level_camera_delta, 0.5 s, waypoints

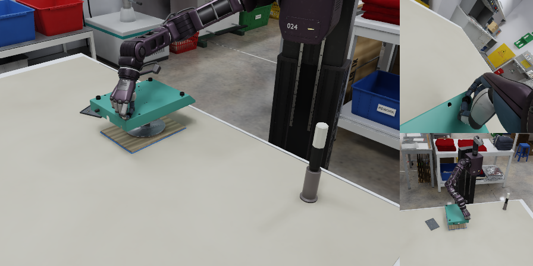R -213 578 1055, 0 100 0, -26 0 -97, 4, tips 14 27 90, 15 52 91, 5 37 57, -9 35 51, -18 34 46. Base. Camera 705, 0 51 86, 100 -1 0

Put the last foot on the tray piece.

R502500501500500500499t500499500i500501500m500500500r500500500l501500500 B500500500
